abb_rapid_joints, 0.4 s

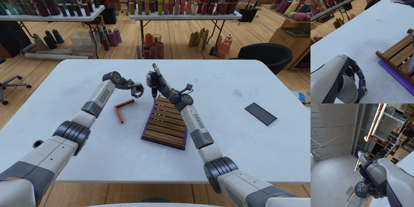R joints 26 2 -19 74 122 -45 -10, 602 54 263, -19 94 30, 97 13 22, 0, tips 64 97 78, 22 46 86, 5 43 81, -11 41 76, -29 46 71. L joints 48 12 -30 53 58 -62 -14, 692 93 54, -17 -30 -94, -87 50 0, 0, tips 18 -41 106, 20 -52 107, 7 -45 62, -10 -43 56, -22 -42 51. Torso joints 699. Base. Head 0 49. Camera 128 0 647, 65 0 -76, 0 -100 0
T_ROB_R: MoveAbsJ [26.0,2.3,-19.2,74.4,122.3,-44.9,-9.7], vmax, fine, tool0;
T_ROB_R: g_MoveTo 0.0;
T_ROB_R: Set_thumb [64.1,97.1,77.9];
T_ROB_R: Set_index [21.6,46.4,85.7];
T_ROB_R: Set_middle [5.0,43.5,80.8];
T_ROB_R: Set_ring [-11.4,41.4,75.9];
T_ROB_R: Set_little [-29.0,45.5,71.4];
T_ROB_L: MoveAbsJ [47.8,12.5,-29.7,53.3,57.7,-62.5,-14.3], vmax, fine, tool0;
T_ROB_L: g_MoveTo 0.0;
T_ROB_L: Set_thumb [18.0,-41.4,105.6];
T_ROB_L: Set_index [19.6,-52.5,107.4];
T_ROB_L: Set_middle [6.8,-45.1,62.5];
T_ROB_L: Set_ring [-9.8,-43.4,55.7];
T_ROB_L: Set_little [-21.7,-41.6,50.7];
Set_torso [698.7];
Set_base [0.0,0.0,0.0];
Set_head [0.1,49.4];

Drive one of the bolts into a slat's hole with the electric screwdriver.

T_ROB_R: MoveAbsJ [25.9,2.1,-18.9,73.5,122.4,-45.6,-10.7], vmax, fine, tool0;
T_ROB_R: Set_thumb [64.2,95.7,79.7];
T_ROB_R: Set_index [21.6,44.9,81.1];
T_ROB_R: Set_middle [5.0,43.5,75.5];
T_ROB_R: Set_ring [-11.5,42.0,71.8];
T_ROB_R: Set_little [-29.1,46.0,70.8];
T_ROB_L: MoveAbsJ [47.7,12.5,-29.7,53.4,57.7,-62.5,-14.3], vmax, fine, tool0;
T_ROB_L: Set_thumb [18.8,-46.3,103.1];
T_ROB_L: Set_index [20.1,-47.8,105.0];
T_ROB_L: Set_middle [6.8,-45.1,62.4];
T_ROB_L: Set_ring [-9.9,-43.0,55.7];
T_ROB_L: Set_little [-21.3,-41.3,51.1];
Set_base [0.0,0.2,0.0];
Set_head [0.2,49.4];
